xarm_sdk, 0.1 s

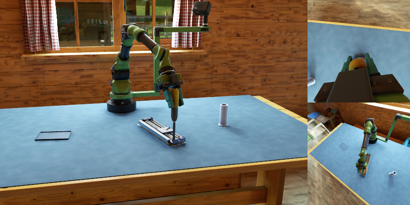R 584 162 190, 48 16 -86, 31 -95 0, 39. Camera 1844 -194 570, -94 20 -28, 20 98 0
arm.set_servo_cartesian([583.6, 162.2, 189.5, -180.0, -30.4, 18.1])
arm.set_gripper_position(354)

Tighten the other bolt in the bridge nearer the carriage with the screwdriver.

arm.set_servo_cartesian([582.8, 161.9, 183.1, -180.1, -30.0, 18.1])
arm.set_gripper_position(264)
